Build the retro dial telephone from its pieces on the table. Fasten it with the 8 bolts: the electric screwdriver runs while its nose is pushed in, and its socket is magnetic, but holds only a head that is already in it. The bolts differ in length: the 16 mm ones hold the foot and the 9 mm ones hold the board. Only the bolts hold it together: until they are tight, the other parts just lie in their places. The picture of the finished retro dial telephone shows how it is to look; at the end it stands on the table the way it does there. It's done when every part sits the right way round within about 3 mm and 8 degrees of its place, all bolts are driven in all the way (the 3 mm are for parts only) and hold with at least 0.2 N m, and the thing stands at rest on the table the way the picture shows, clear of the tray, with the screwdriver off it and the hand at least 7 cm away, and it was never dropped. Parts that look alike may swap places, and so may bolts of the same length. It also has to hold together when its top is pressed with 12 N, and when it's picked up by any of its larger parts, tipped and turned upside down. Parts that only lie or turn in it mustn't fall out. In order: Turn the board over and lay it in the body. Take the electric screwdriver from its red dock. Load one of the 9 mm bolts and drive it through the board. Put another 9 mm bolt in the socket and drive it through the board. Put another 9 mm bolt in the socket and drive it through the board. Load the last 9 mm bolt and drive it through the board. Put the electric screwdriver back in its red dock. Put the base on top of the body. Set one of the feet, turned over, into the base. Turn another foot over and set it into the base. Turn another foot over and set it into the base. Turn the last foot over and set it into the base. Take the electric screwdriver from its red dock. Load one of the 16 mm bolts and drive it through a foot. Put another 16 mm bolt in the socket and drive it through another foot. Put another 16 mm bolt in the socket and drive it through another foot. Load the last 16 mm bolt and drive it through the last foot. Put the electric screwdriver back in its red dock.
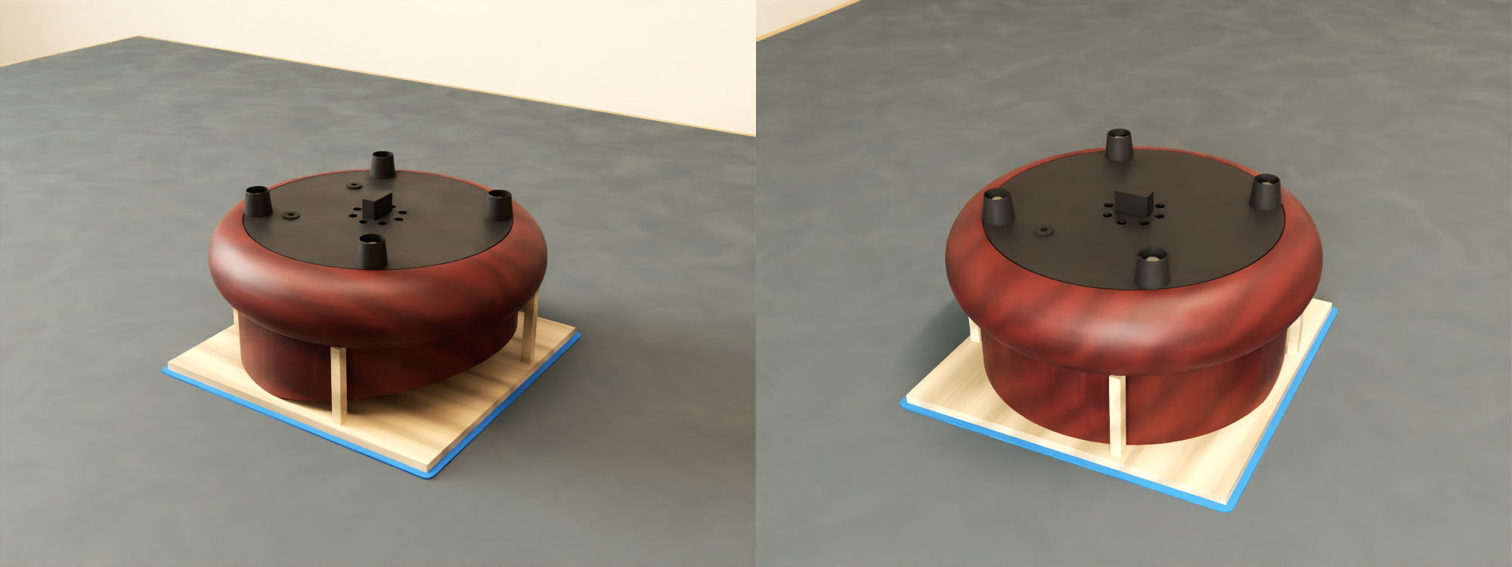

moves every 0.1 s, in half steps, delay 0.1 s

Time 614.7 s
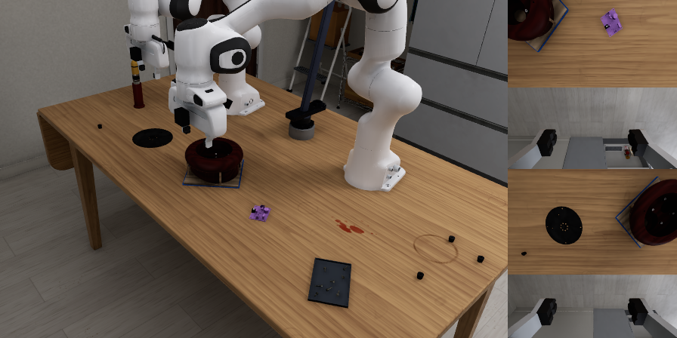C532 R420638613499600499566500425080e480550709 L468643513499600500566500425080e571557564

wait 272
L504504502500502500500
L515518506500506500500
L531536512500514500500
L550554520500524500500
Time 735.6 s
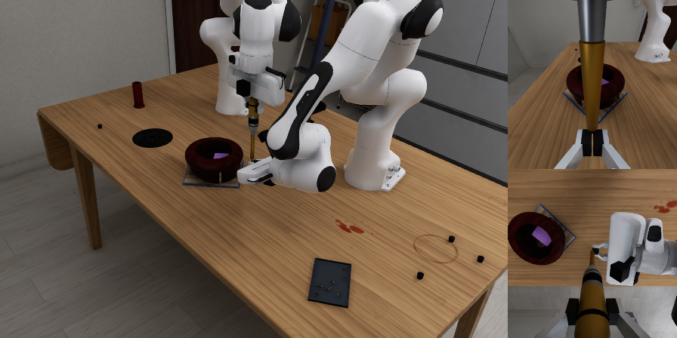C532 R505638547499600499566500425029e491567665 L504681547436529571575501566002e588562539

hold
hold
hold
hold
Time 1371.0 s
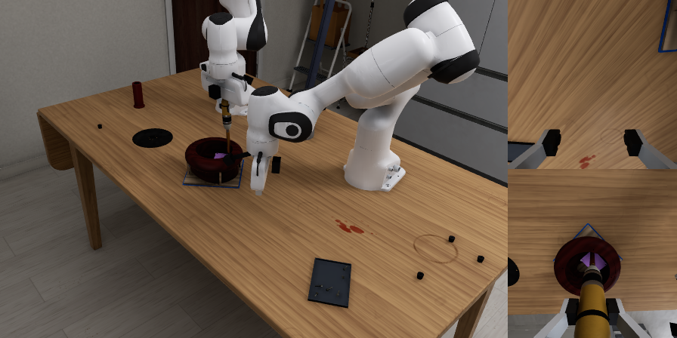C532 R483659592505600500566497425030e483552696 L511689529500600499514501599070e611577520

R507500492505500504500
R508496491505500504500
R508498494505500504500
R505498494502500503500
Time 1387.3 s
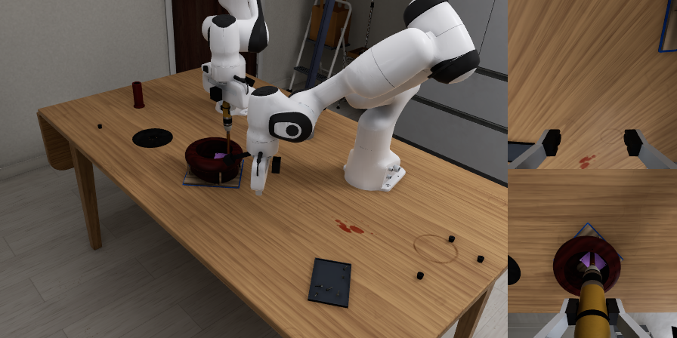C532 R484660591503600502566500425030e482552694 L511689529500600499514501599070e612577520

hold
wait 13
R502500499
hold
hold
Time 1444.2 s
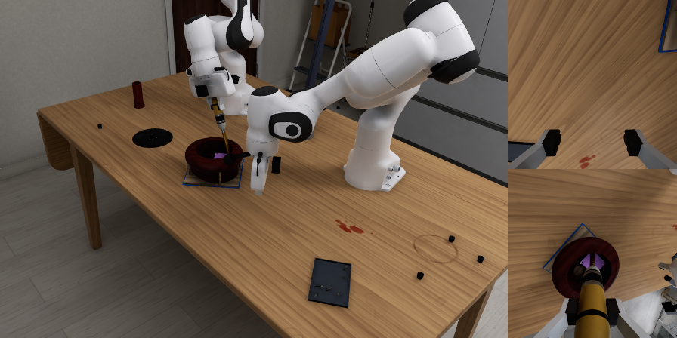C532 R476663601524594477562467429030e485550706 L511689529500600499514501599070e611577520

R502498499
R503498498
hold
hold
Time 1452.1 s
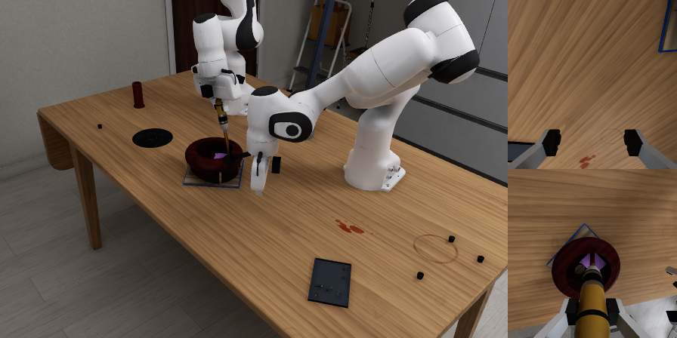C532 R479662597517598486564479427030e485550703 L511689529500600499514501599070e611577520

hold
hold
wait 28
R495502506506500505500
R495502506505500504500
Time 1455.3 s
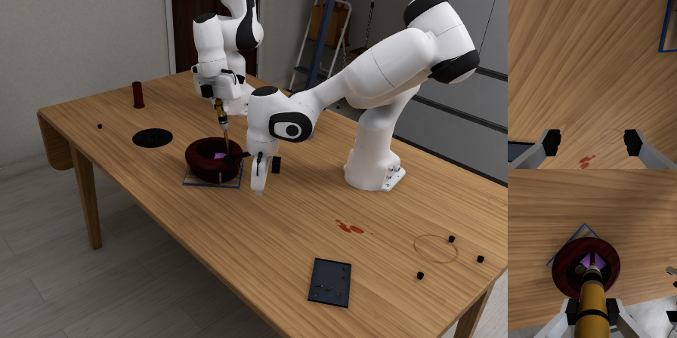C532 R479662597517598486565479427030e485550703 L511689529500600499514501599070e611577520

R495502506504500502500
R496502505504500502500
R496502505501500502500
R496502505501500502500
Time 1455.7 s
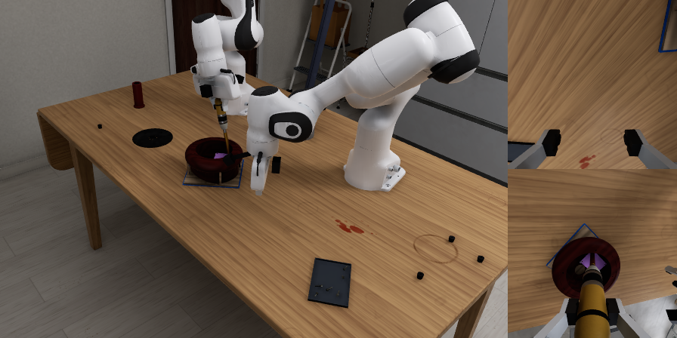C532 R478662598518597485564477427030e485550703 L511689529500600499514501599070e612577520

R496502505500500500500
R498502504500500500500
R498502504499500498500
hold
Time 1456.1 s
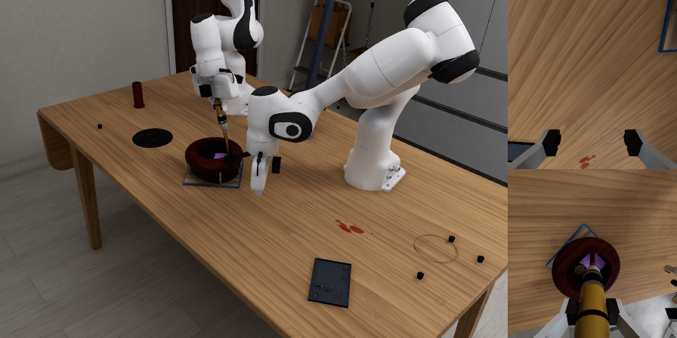C532 R478662599519597484564475427030e485550704 L511689529500600499514501599070e612577520

hold
R500500500500500500500
R500500500
hold
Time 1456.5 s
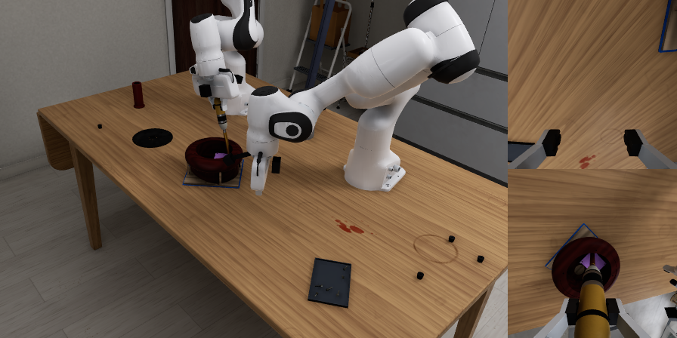C532 R478662599519597483564474427030e485550704 L511689529500600499514501599070e611577520

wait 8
R500498500
hold
R500496500
hold
hold
hold
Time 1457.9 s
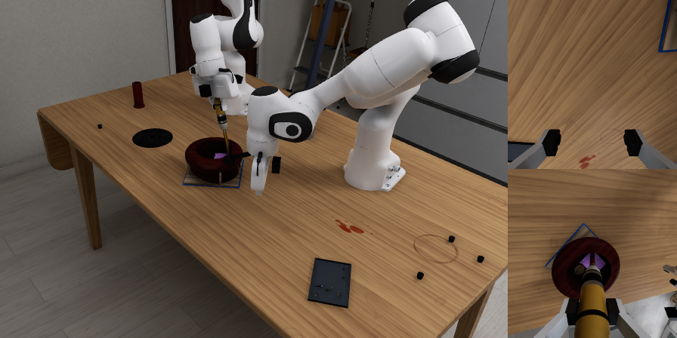C532 R478662599519597483564474427030e485550704 L511689529500600499514501599070e612577520

hold
hold
hold
hold
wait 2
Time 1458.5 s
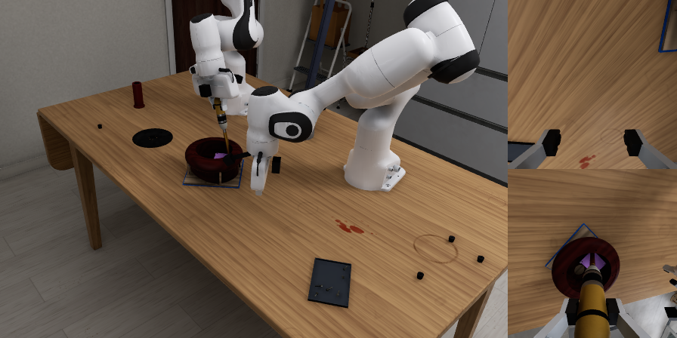C532 R478662599519597483564474427030e485550704 L511689529500600499514501599070e611577520

hold
hold
hold
R500498500
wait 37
R500500500
hold
R500502500
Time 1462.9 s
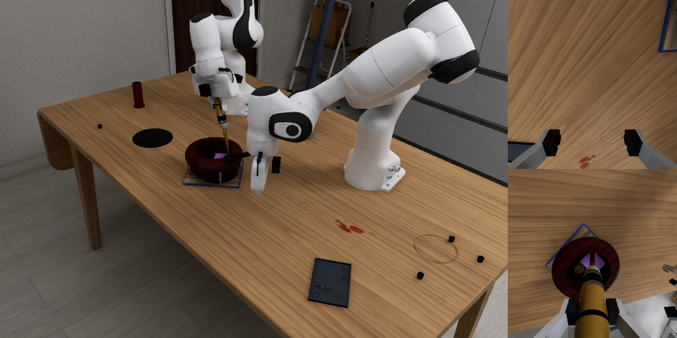C532 R478662599520597483564474427030e485550704 L511689529500600499514501599070e611577520

hold
hold
R500500500
hold
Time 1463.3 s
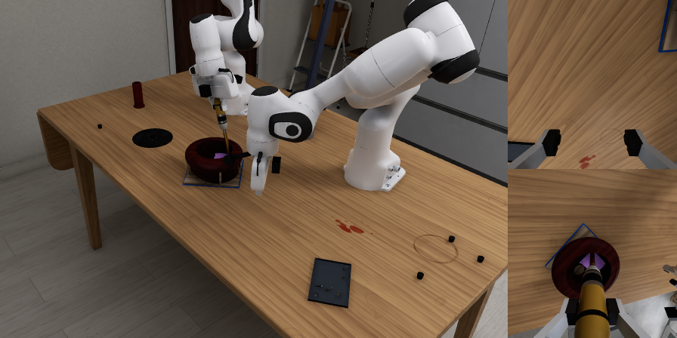C532 R478662599520597483564474427030e485550704 L511689529500600499514501599070e611577520

hold
hold
hold
hold
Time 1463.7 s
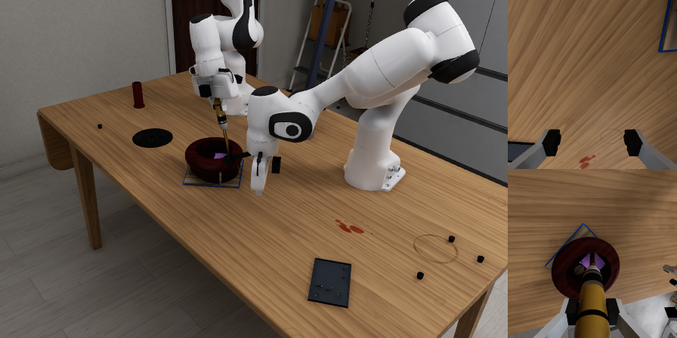C532 R478662599520596483564474427030e485550704 L511689529500600499514501599070e611577520

hold
hold
hold
hold
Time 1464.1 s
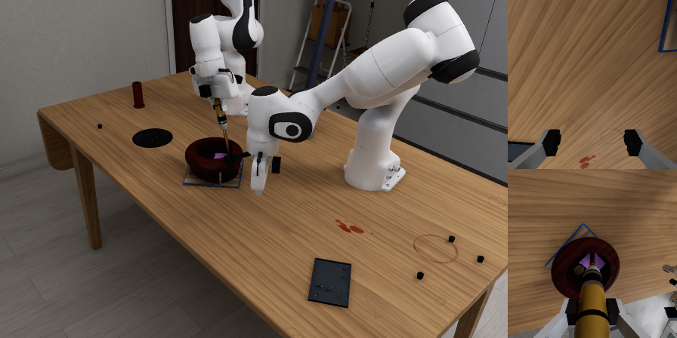C532 R478662599520596483564474427030e485550704 L511689529500600499514501599070e612577520

hold
hold
hold
hold
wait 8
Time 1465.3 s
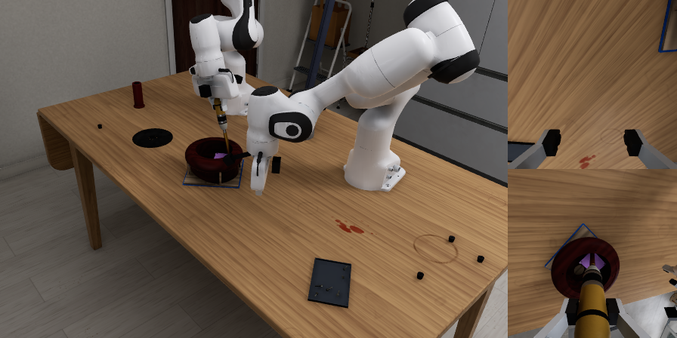C532 R478662599520596483564474427030e485550704 L511689529500600499514501599070e611577520

hold
hold
hold
hold
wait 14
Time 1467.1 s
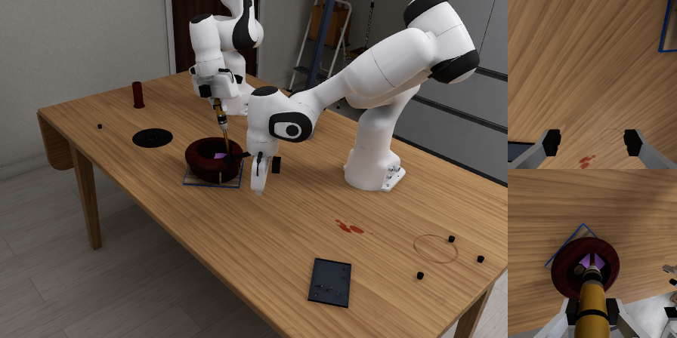C532 R478662599520596482564474427030e485550704 L511689529500600499514501599070e611577520

hold
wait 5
R502498499
R504498495505500504500
R507498492508500507500
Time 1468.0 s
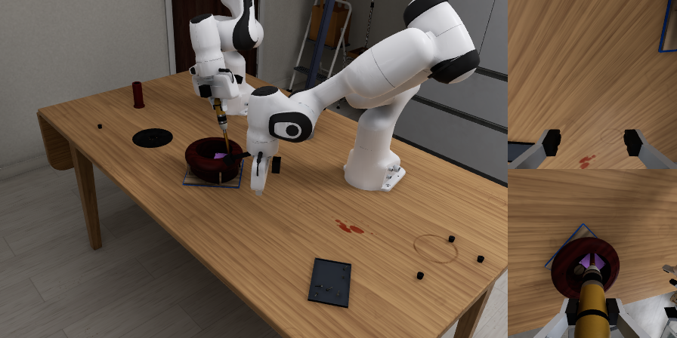C532 R478662598519597483564474427030e485550704 L511689529500600499514501599070e612577520

R508498491508500507500
R507498492506500505500
R505500494505500504500
R505500496502498503500
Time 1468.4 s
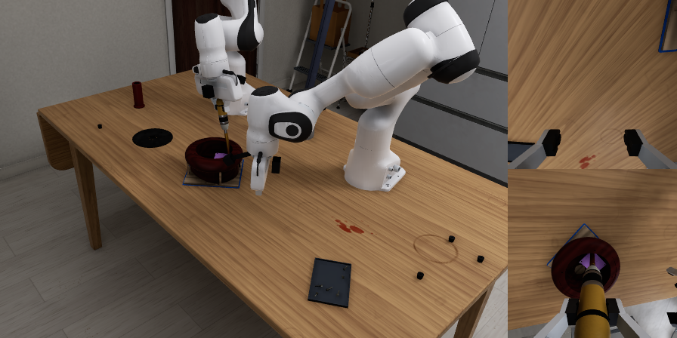C532 R480662596515598488565481426030e485550702 L511689529500600499514501599070e611577520

hold
hold
hold
hold
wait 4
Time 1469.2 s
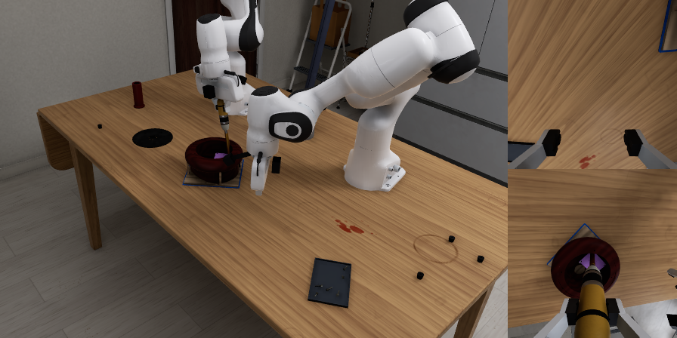C532 R480662596514598489565482426030e484551701 L511689529500600499514501599070e612577520

hold
R502500496503500500500
R505498494504500502500
R507498492504500502500
R507498492502500503500
R506496491504500502500
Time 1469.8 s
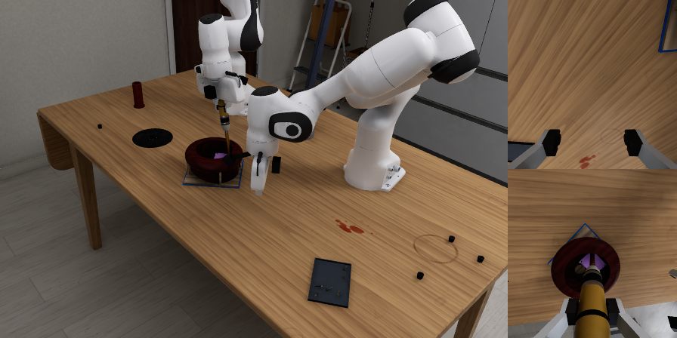C532 R481662595512599491566485426030e484551700 L511689529500600499514501599070e611577520

R507496490
R507496490500500500500
R508496491500500500500
R508496491500500500500
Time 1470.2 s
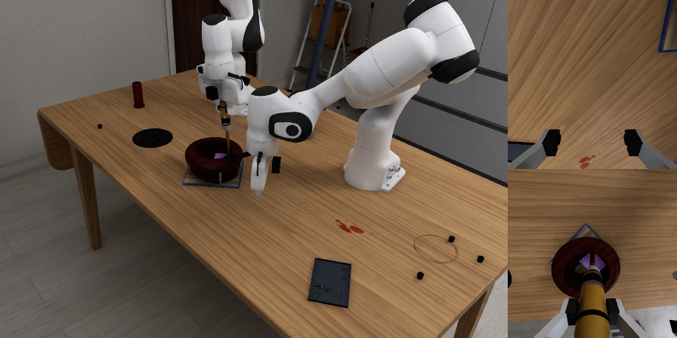C532 R482661594509599495566490425030e483551698 L511689529500600499514501599070e611577520

R508496491
R510498490499500498500
R509498488499500498500
R510496487499500498500
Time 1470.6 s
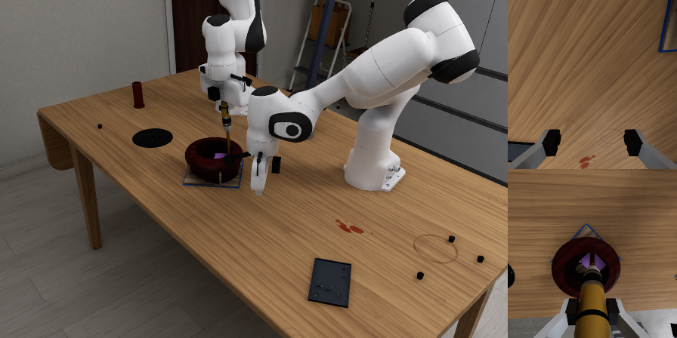C532 R483661592507600498566494425030e483552696 L511689529500600499514501599070e611577520

R510496490497500500500
R512498489496500498500
R509498488496500498500
R510498487498500497500
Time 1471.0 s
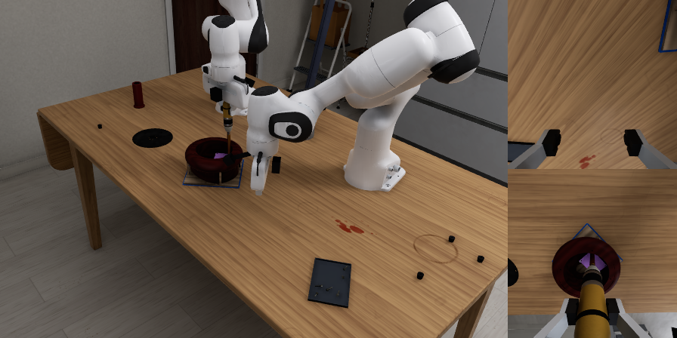C532 R484661591503600501566499425030e482552694 L511689529500600499514501599070e611577520

R512498489
R508498491494500495500
R508498494
hold
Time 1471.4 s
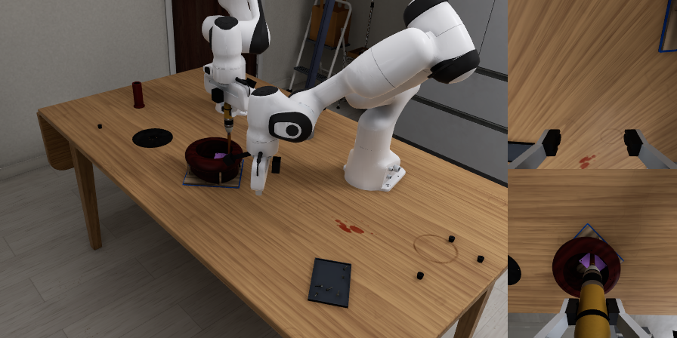C532 R485661590502600504566502425030e482553692 L511689529500600499514501599070e611577520

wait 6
R505498496
R503498498
R502498499
R502498499
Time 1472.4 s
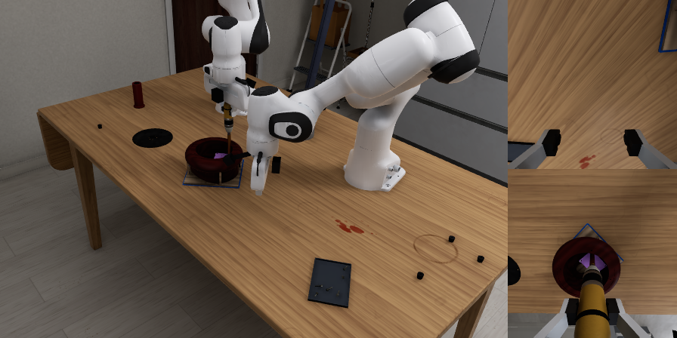C532 R485661590502600503566501425030e482553693 L511689529500600499514501599070e611577520

R502498499
R500498500
R501498502
R501498502
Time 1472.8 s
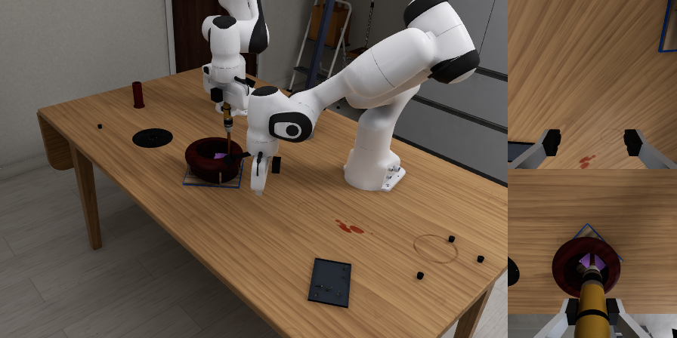C532 R484661591503600502566499425030e482552693 L511689529500600499514501599070e611577520

R498498501
R498500501
R498500501
hold
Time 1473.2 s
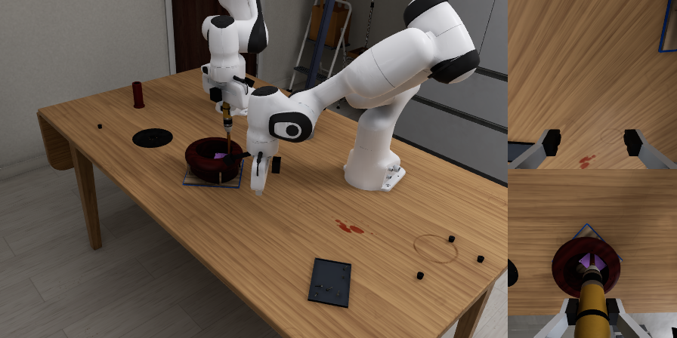C532 R484661591504600501566498425030e482552694 L511689529500600499514501599070e612577520

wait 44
R500498500
hold
hold
hold
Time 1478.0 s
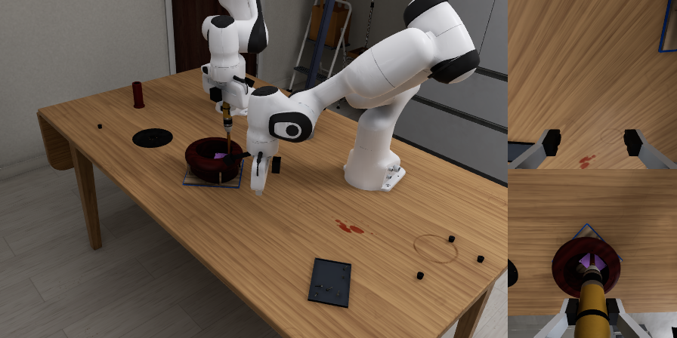C532 R484661591504600501566498425030e483552694 L511689529500600499514501599070e611577520

hold
hold
hold
hold
hold
hold
hold
R500496500
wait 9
R502496499
hold
hold
R500496500
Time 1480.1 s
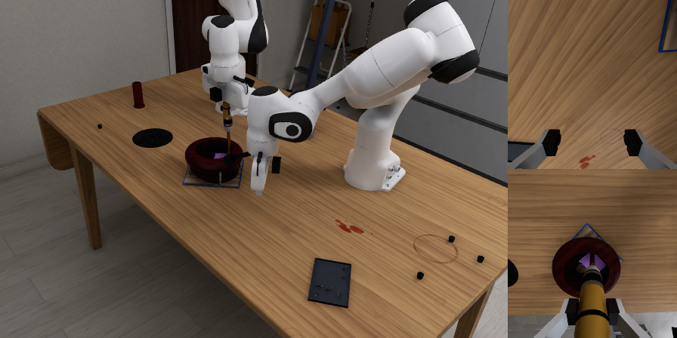C532 R484661591504600501566498425030e483552694 L511689529500600499514501599070e611577520

hold
hold
hold
hold
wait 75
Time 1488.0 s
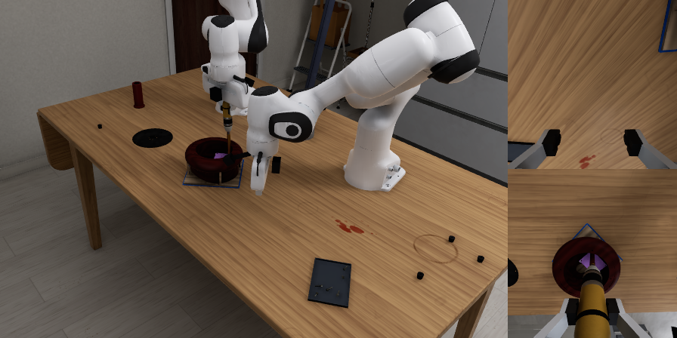C532 R484661591504600501566498425030e483552695 L511689529500600499514501599070e611577520

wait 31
R500496500
hold
hold
R502496499
hold
hold
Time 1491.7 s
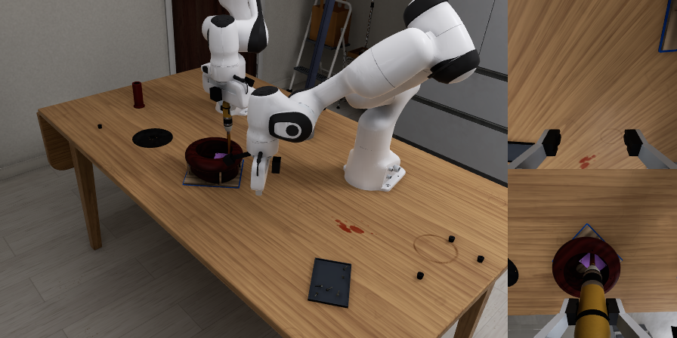C532 R484661591504600501566498425030e483552695 L511689529500600499514501599070e611577520

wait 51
R500496500
hold
hold
hold
hold
hold
hold
hold
hold
hold
hold
hold
hold
hold
hold
hold
hold
hold
hold
hold
hold
hold
hold
hold
hold
hold
hold
hold
hold
hold
hold
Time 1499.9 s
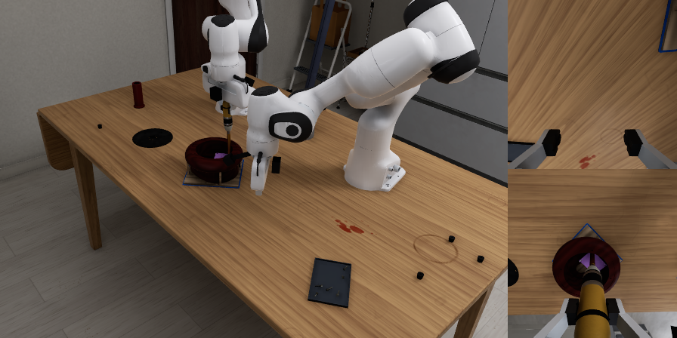C532 R484661591504600501566498425030e483552695 L511689529500600499514501599070e611577520

hold
hold
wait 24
R500496500
hold
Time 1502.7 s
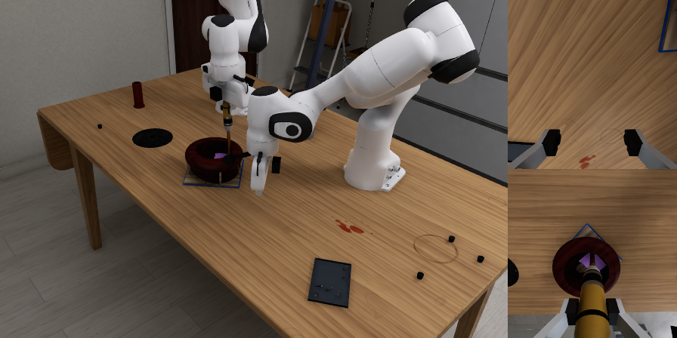C532 R484661591504600500566498425030e483552695 L511689529500600499514501599070e611577520

hold
hold
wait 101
R502496499
hold
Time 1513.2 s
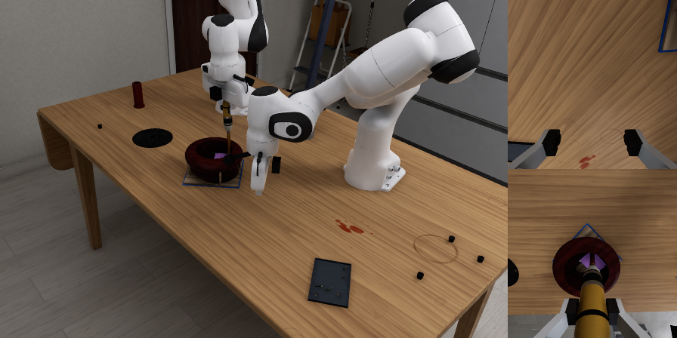C532 R484660591504600501566498425030e483552695 L511689529500600499514501599070e611577520

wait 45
R500496500
hold
hold
hold
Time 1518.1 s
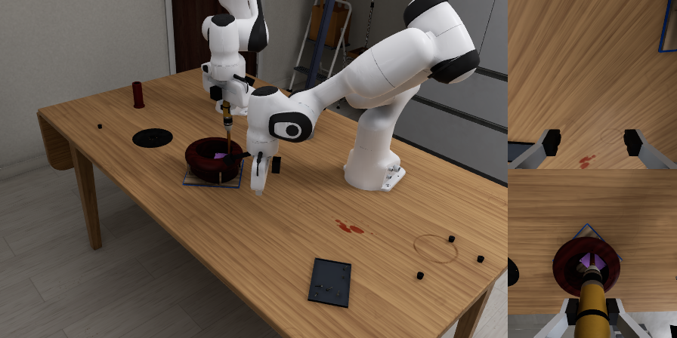C532 R484660591504600501566498425030e483552695 L511689529500600499514501599070e611577520

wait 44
R500496500
hold
hold
hold
hold
hold
hold
hold
hold
hold
hold
hold
hold
